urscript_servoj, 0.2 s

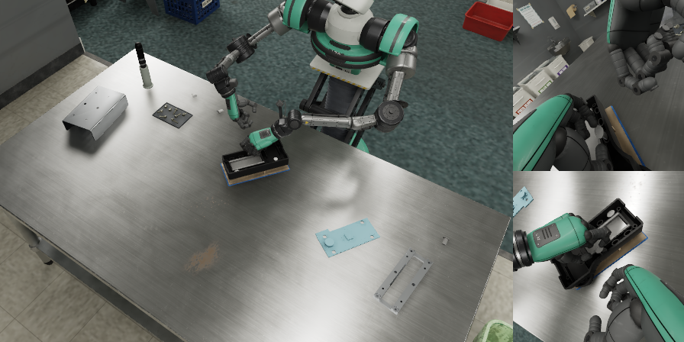R joints 47 40 -25 94 83 -97 51, 483 -152 137, -59 60 -54, 74 13 -66, 15, tips 17 26 106, 17 69 108, 6 43 74, -10 40 66, -22 39 60. L joints 72 21 -76 85 51 -42 28, 582 -97 69, 9 -24 -97, -74 63 -23, 14, tips 17 -26 106, 17 -68 108, 6 -43 74, -10 -40 66, -21 -39 60. Torso joints 209. Base. Camera 1529 556 1349, -53 -35 -77, -55 83 -1
servoj([0.8243, 0.6953, -0.4384, 1.6428, 1.4440, -1.6961, 0.8847]) # right
rq_move(214) # right
set_thumb([0.017, 0.026, 0.106]) # right
set_index([0.017, 0.069, 0.108]) # right
set_middle([0.006, 0.043, 0.074]) # right
set_ring([-0.010, 0.040, 0.066]) # right
set_little([-0.022, 0.039, 0.060]) # right
servoj([1.2592, 0.3679, -1.3266, 1.4771, 0.8819, -0.7320, 0.4822]) # left
rq_move(217) # left
set_thumb([0.017, -0.026, 0.106]) # left
set_index([0.017, -0.068, 0.108]) # left
set_middle([0.006, -0.043, 0.074]) # left
set_ring([-0.010, -0.040, 0.066]) # left
set_little([-0.021, -0.039, 0.060]) # left
set_torso([0.209])
set_base([0.000, 0.000, 0.0000])

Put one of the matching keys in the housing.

rq_move(213) # right
set_thumb([0.017, 0.025, 0.106]) # right
set_index([0.017, 0.069, 0.107]) # right
set_little([-0.022, 0.040, 0.059]) # right
servoj([1.2577, 0.3692, -1.3277, 1.4785, 0.8783, -0.7341, 0.4850]) # left
set_index([0.016, -0.068, 0.108]) # left
set_base([0.000, 0.000, -0.0001])
